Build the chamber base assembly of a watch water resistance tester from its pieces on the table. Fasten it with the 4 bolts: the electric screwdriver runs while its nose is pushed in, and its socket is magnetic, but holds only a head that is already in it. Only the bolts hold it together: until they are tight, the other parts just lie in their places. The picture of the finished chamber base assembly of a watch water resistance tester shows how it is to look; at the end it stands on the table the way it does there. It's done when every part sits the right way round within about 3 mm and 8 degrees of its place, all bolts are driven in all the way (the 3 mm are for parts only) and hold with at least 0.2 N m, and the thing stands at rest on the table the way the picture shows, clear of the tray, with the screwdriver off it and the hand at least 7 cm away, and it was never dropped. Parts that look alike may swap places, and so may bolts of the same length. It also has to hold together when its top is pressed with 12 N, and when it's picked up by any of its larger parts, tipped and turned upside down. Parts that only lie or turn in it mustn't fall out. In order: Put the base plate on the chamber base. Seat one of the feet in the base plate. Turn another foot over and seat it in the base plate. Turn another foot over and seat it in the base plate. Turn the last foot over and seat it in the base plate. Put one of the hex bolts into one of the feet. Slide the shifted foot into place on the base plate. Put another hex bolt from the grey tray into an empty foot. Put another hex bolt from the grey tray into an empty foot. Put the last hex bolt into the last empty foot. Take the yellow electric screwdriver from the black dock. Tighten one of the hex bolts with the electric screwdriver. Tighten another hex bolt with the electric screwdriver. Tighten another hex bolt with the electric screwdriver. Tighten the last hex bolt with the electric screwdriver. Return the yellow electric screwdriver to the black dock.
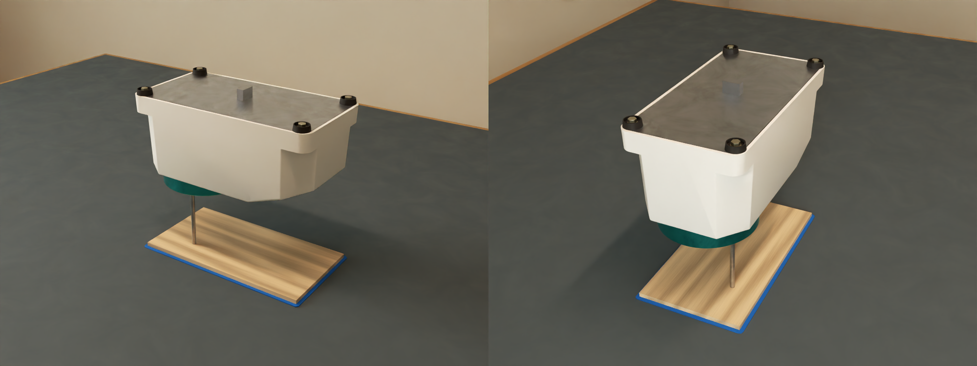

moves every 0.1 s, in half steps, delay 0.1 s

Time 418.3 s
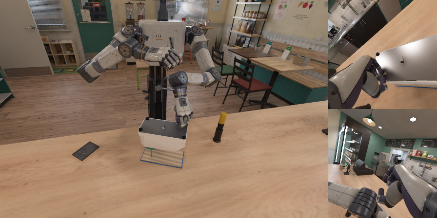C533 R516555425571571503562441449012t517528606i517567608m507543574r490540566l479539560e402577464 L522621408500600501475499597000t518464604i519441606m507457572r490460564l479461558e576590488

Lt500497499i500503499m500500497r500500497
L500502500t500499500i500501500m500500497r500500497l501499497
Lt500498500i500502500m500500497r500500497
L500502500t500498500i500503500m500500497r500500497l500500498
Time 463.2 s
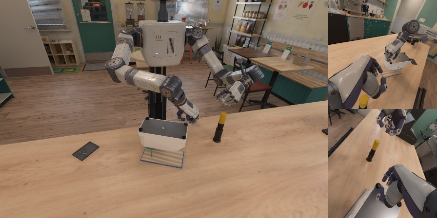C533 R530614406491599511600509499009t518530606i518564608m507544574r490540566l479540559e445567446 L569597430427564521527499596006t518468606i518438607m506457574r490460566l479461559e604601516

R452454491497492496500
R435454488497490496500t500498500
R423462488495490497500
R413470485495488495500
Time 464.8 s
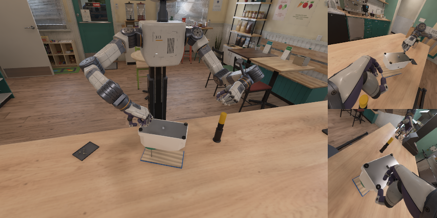C533 R477615396500600500597500525017t518525606i517570608m507544574r490540566l479540559e411569455 L569596430427565521527499596006t518468606i518438607m506457574r490460566l479461559e604601516

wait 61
Rt499501500i500499500
R500502500
R500504500
R500508500
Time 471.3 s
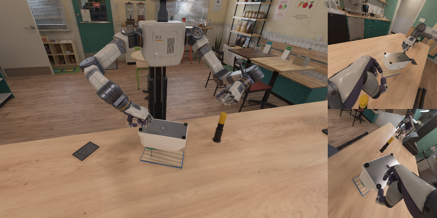C533 R477616396500600500597500525016t517525606i517569608m507544574r490540566l479540559e411569455 L569596430427565521527499596006t518468606i518438607m506457574r490460566l479461559e604601516

R502512498
R502512498
R502512498e502498498
R500512498
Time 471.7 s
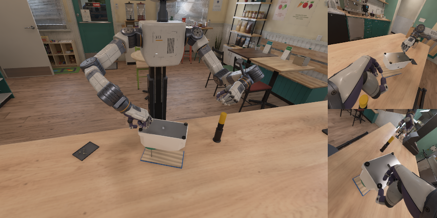C533 R477618396500600500597500525016t517526606i517569608m507544574r490540566l479540559e411570454 L569596430427565521527499596006t518468606i518438607m506457574r490460566l479461559e604601516

R500510498 L500500500
R500510500
R500508500
R500508500
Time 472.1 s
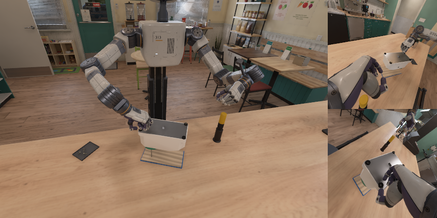C533 R477620396500600500597500525016t517526606i517569608m507544574r490540566l479540559e412570454 L569596430427565521527499596006t518468606i518438607m506457574r490460566l479461559e604601516

R500506500
R500506502
R500506502
R500506500
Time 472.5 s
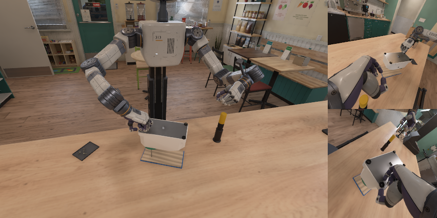C533 R477621396500600500597500525015t517526606i517568607m507544574r490540566l479540559e412571455 L569597430427565521527499596006t518468606i518438607m506457574r490460566l479461559e604601516

R500500500
hold
hold
Ri500501501
hold
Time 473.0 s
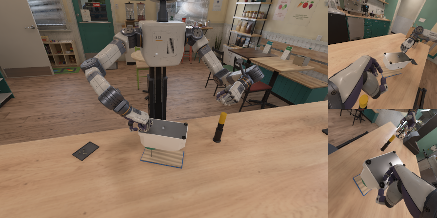C533 R477621396500600500597500525015t517526606i517568607m507544574r490540566l479540559e412571455 L569597430427565521527499596006t518468606i518438607m506457574r490460566l479461559e604601516

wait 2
Rt501502500i500498501
Rt501505500i500495500
hold
Ri500495500
Ri501495500
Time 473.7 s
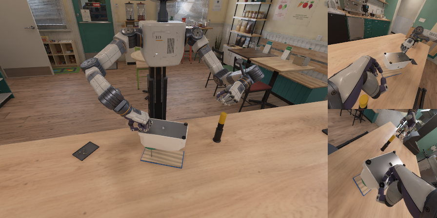C533 R477621396500600500597500525010t517530606i518564608m507544574r490540566l479540559e412571455 L569597430427565521527499596006t518468606i518438607m506457574r490460566l479461559e604601516

Rt500501500
Rt500502500
Rt500503500i499500500
Rt500500499i500498499
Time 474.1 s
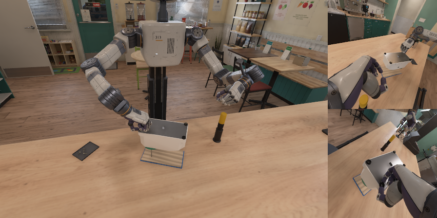C533 R477621396500600500597500525005t517532607i518560608m507544574r490540566l479540559e412571455 L569597430427565521527499596006t518468606i518438607m506457574r490460566l479461559e604601516

Rt500501499i500497499m500500497r500500497l500500498
hold
Rt501503499i501497499m500500497r500500497l500500497
Rt500502499m500500497r500500497
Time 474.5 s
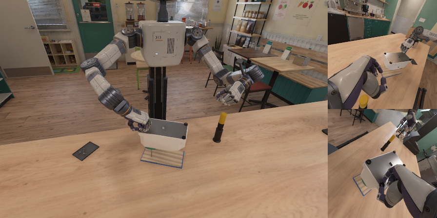C533 R477621396500600500597500525005t517532606i518560608m507544572r490540564l479540558e412571455 L569597430427565521527499596006t518468606i518438607m506457574r490460566l479461559e604601516

Rm500500497l500500498
Rm500500497r500501497l500501498
hold
Ri500496499m500500498l500501498
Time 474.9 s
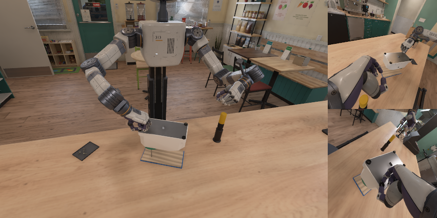C533 R477621396500600500597500525005t518532606i519560608m507544568r490541560l478540555e412571455 L569597430427565521527499596006t518468606i518438607m506457574r490460566l479461559e604601516

Rr500501499
hold
hold
R500500498
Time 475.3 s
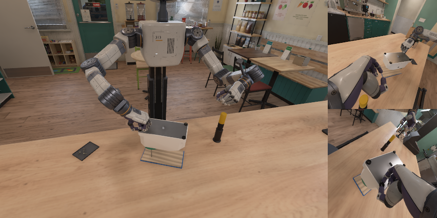C533 R477621396500600500597500525005t518532607i518560608m507544566r490542559l478541553e412571455 L569596430427565521527499596006t518468606i518438607m506457574r490460566l479461559e604601516

R500498498
R499496494
R498494490
R500496488
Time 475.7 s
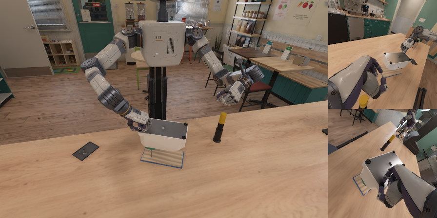C533 R476621395500600500597500525005t518532607i518560608m507544566r490542559l478541553e413570454 L569597430427565521527499596006t518468606i518438607m506457574r490460566l479461559e604601516

R502498489
hold
R499498496m500500501l501500501
hold
